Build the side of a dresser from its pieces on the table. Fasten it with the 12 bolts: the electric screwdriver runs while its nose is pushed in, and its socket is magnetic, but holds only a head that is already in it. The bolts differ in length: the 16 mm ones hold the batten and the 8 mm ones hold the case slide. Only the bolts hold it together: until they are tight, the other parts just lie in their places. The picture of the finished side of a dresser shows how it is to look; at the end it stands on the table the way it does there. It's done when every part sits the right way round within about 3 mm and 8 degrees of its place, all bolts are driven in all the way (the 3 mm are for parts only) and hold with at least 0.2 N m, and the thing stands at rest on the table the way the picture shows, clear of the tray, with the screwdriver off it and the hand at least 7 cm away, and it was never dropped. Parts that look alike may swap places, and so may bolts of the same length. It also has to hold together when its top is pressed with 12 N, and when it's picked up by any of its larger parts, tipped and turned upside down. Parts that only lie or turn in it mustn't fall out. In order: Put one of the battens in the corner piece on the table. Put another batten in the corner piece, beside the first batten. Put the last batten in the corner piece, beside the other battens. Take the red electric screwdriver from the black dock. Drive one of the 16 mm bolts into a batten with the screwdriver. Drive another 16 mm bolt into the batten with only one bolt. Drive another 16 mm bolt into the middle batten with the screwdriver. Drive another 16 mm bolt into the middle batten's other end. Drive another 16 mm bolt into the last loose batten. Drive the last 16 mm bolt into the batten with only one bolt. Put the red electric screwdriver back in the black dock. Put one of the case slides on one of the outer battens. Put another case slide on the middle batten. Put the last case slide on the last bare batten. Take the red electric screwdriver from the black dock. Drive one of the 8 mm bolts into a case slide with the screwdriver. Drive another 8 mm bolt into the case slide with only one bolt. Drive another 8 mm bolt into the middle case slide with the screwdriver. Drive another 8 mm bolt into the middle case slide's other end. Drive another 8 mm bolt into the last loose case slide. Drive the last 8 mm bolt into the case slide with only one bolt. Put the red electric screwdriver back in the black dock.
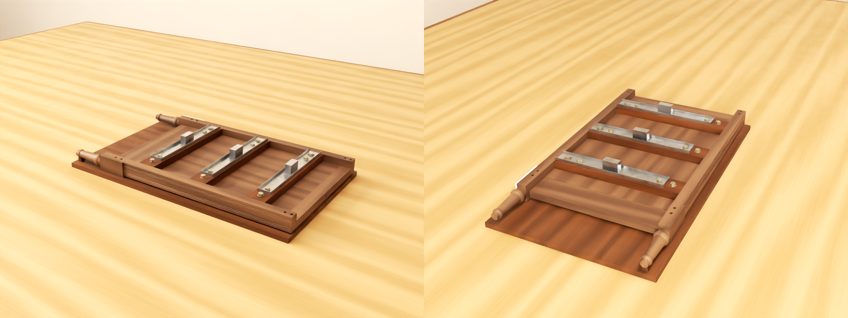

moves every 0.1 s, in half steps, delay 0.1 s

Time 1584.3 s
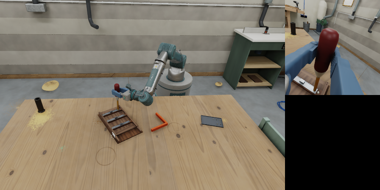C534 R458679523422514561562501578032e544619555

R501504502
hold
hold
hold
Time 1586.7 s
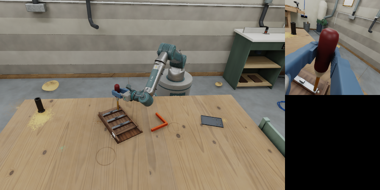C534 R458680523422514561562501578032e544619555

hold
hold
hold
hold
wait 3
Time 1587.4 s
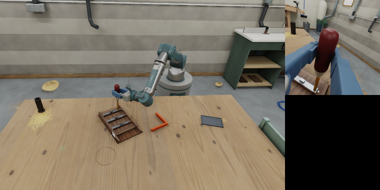C534 R458680523422514561562500578032e544620555

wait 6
R501502502
R502500503
R502496503
R501496504
R499498506498500497500
R493498508495500494500
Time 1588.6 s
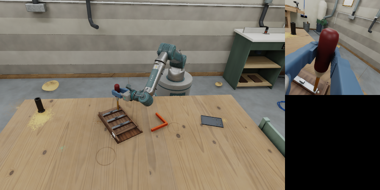C534 R458679523422515561562501578032e544619556

R490500510494500492500
R487500513491500489500
R486502514490500487500
R485502517489500486500
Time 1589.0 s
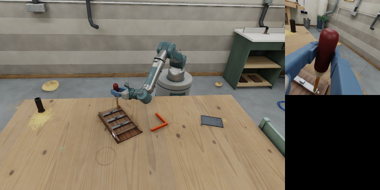C534 R455679525423521561562500578032e543616558

R484504518489500486500
R484504518488500484500
R484504518488500484500
R484504518489500486500
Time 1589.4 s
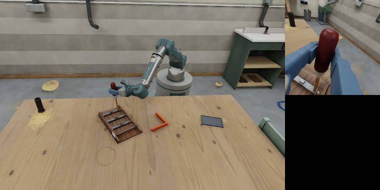C534 R452681528426534558562500578032e541612562

R485504517489500486500
R487502513490500487500
R490500510493500491500
R493494508492500493500
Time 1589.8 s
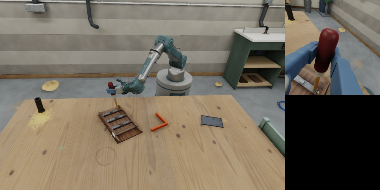C534 R448683531431547555562500578032e538609566

R493490508493500495500
R495486507495500497500
R497484505498500497500
R500486503
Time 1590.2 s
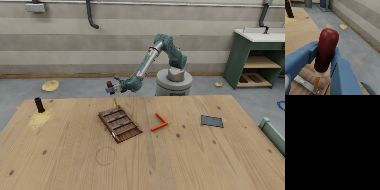C534 R446682532432551554562500578032e538607568

R502492503497500500500
hold
hold
R501496502500500500500
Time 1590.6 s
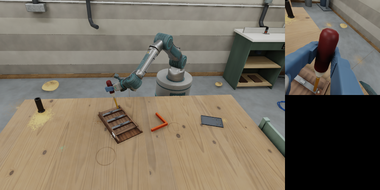C534 R446681532433552553562501578032e538606569

hold
hold
hold
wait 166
R502490503
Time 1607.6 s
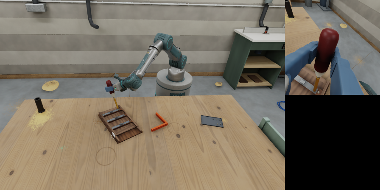C534 R446681532433552553562500578032e538606569

R504482505498500497500
R511476504496498498500
R523476500498496501500
R544476491502492503500
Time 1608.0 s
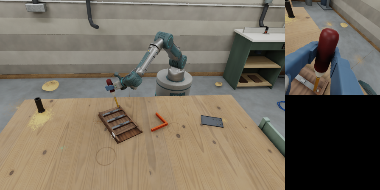C534 R448678532432553551561501579032e540603570

R561476484504488505500
R578476482504484505500
R594476480503482505500
R604480480503482505500
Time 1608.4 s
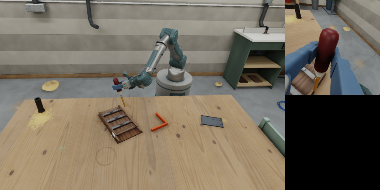C534 R463674528425549545552500586032e551596573

R605482481503482505500
R604486481503484505500
R605486482503484505500
R608488480503484505500
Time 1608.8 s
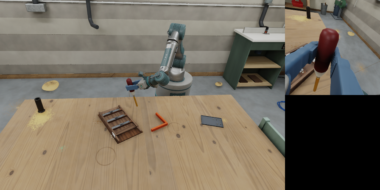C534 R485671524418544536540500592032e563589575

R609488481501486506500
R609490481502486506500
R605490483502486506500
R604492484502486506500
